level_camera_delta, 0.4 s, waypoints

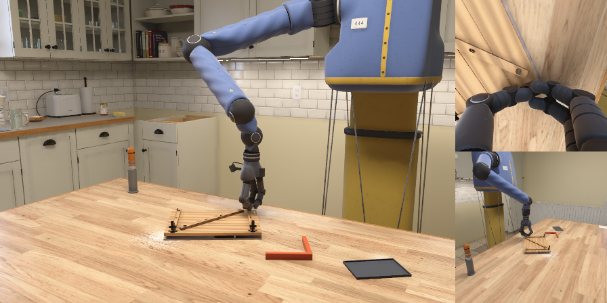R 84 482 1429, 0 100 0, 47 0 88, 0, tips 0 -10 159, 15 9 160, -15 7 159. Base. Camera 523, 0 19 98, 100 0 0

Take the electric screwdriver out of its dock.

R501500500501500499511t500492500i500507500m500510501 B500500501
